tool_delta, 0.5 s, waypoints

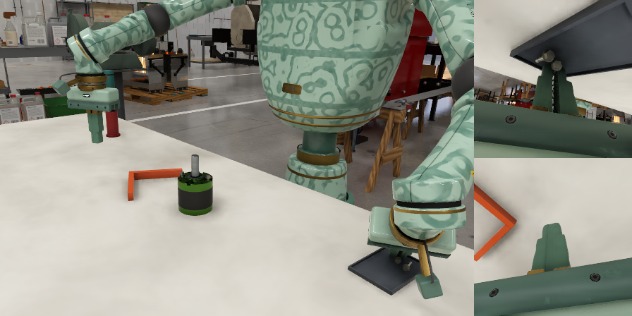R -334 265 888, 0 100 0, -96 0 26, 0. L 280 347 550, 21 74 64, -95 0 31, 4. Base. Camera 367, 1 33 94, 100 -3 0

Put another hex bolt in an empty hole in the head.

R500500500 L499500500500500500496
